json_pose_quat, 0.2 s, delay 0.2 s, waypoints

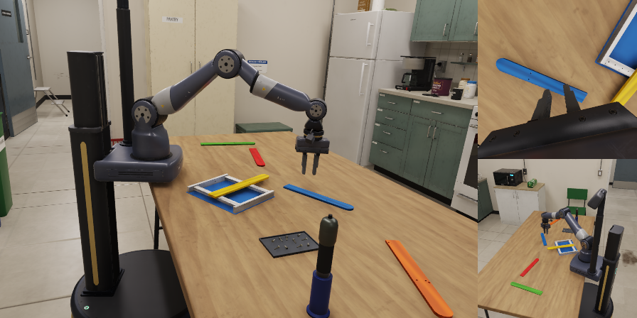R 656 -166 104, -1 0 -100, -100 7 1, 26. Base. Camera 345 -1366 522, 5 95 -30, 100 -4 4
{"arm": {"position": [0.656, -0.166, 0.104], "rotation": [0.006, 0.681, -0.732, -0.004], "gripper": 0.026}, "base": [0.000, 0.000, 0.000]}

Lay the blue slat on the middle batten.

{"arm": {"position": [0.664, -0.166, 0.094], "rotation": [0.006, 0.901, -0.433, -0.006], "gripper": 0.032}, "base": [0.001, 0.000, 0.000]}
